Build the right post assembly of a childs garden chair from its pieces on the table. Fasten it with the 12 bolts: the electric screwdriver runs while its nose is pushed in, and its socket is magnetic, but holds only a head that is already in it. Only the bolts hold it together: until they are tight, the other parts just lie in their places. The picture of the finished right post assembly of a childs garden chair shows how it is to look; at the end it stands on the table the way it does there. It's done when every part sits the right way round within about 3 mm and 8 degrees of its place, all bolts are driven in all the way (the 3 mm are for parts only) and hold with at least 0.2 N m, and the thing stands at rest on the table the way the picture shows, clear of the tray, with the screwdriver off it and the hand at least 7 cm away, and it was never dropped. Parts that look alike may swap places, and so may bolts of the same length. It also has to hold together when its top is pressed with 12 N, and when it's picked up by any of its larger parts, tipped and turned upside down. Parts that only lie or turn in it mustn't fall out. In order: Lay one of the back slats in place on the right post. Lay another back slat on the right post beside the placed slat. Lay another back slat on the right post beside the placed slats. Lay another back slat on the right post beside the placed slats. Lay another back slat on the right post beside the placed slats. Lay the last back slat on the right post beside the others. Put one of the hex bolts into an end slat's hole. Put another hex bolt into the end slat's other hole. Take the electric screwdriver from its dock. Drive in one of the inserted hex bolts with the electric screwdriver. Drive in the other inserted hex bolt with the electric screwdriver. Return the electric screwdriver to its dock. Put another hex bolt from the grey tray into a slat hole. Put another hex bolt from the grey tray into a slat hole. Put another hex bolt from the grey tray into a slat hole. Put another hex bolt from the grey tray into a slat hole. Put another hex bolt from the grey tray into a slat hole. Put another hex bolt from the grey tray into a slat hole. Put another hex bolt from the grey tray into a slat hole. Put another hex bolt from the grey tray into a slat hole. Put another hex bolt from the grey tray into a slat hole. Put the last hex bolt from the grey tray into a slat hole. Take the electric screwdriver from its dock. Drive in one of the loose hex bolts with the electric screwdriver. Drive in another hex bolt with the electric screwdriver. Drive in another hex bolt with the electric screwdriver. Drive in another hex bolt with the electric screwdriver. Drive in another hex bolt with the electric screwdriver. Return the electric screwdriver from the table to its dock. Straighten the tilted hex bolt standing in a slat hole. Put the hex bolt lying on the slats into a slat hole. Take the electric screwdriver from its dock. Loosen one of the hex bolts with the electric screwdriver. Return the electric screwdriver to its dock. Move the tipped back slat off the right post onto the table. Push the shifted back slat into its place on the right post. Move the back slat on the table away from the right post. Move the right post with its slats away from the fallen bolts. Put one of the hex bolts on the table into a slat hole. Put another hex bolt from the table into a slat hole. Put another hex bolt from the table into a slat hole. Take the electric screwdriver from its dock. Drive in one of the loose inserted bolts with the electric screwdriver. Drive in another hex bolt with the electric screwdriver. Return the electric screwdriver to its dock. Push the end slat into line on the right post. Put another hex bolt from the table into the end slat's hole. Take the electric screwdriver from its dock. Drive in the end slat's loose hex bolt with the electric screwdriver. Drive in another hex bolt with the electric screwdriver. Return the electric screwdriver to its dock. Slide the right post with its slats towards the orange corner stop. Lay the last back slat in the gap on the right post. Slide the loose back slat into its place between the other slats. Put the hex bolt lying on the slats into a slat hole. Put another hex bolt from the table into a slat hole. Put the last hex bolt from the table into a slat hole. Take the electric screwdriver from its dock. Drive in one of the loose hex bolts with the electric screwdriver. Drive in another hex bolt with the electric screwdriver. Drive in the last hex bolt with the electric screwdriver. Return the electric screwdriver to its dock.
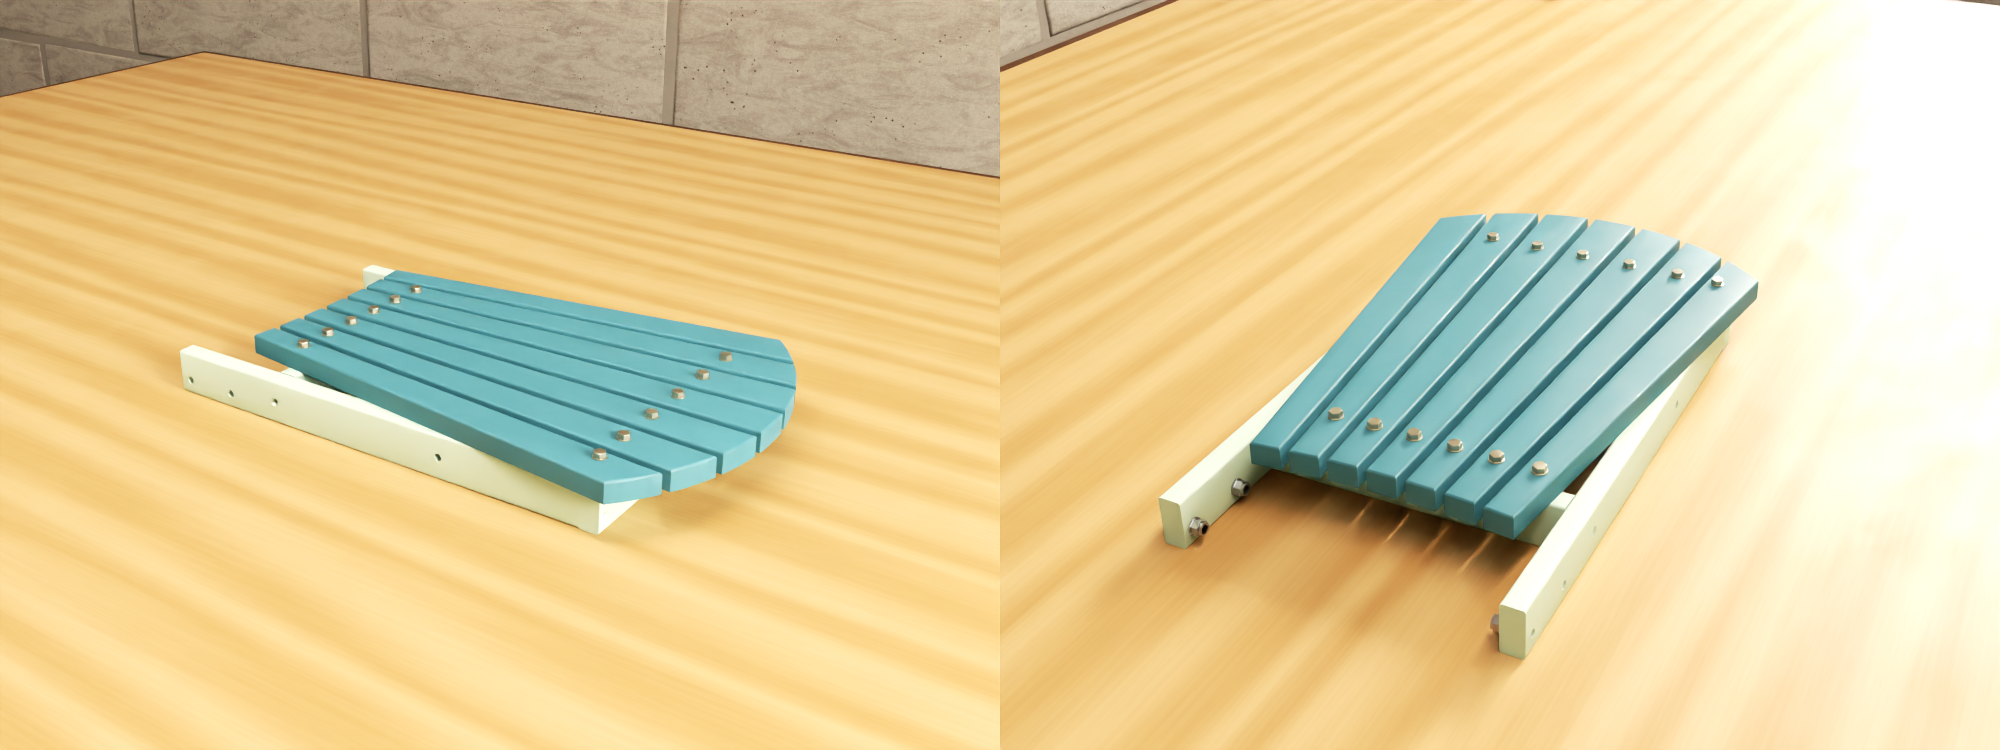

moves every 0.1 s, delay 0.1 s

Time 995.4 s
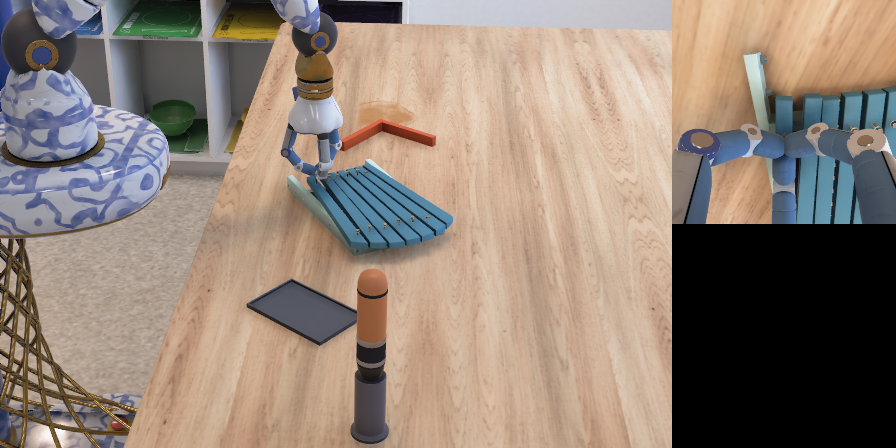C529 R492714681499600500598501482000t500492633i507504633m493504632e447585668

hold
hold
hold
Rm507496495
hold
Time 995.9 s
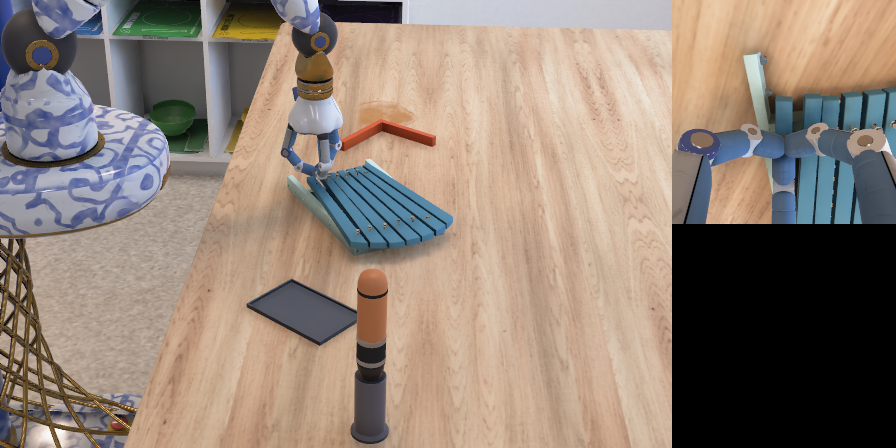C529 R492714681499600500598501482000t500492633i507504633m493504632e447585668

R500501500i493495494
R500502500
R500502500
R500502500
R500502499
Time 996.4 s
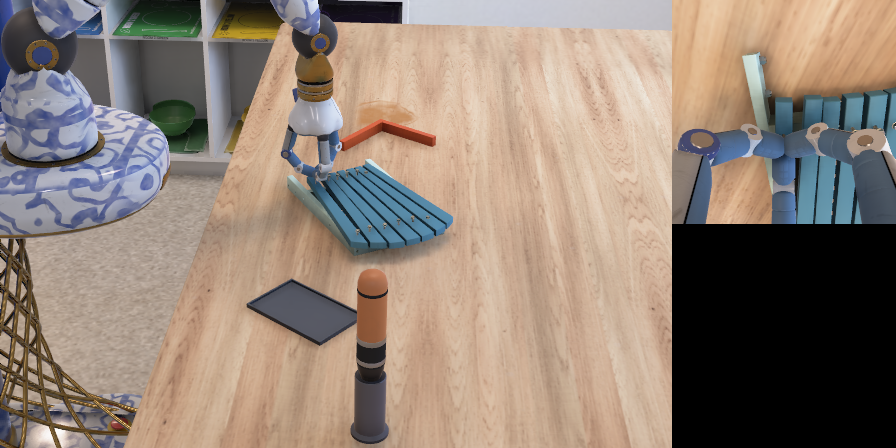C529 R492715681499600500598501482000t500492633i507503633m493504632e447586668

R500503499
R500503500
R500502500
R500501500
R500501500
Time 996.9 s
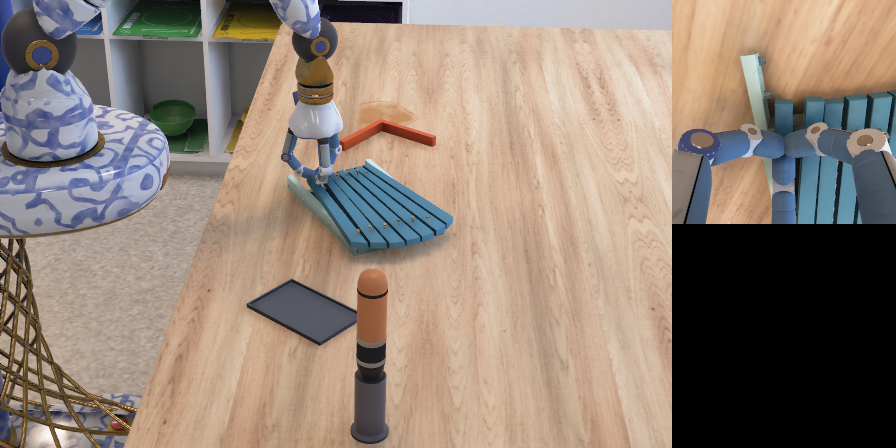C529 R492716681499600500598501482000t500492633i507503633m493504632e448587668

R500502500
hold
R500500500
hold
hold
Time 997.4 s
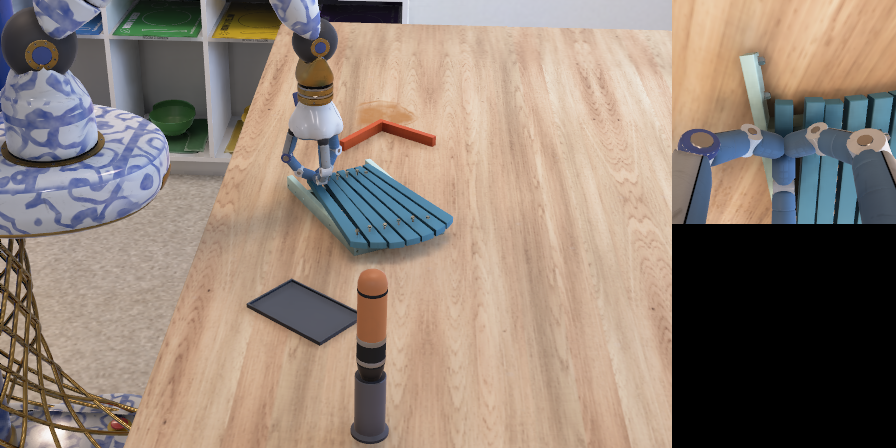C529 R492717681499600500598501482000t500492632i507503633m493504632e448587668

hold
hold
hold
Ri492496494
hold
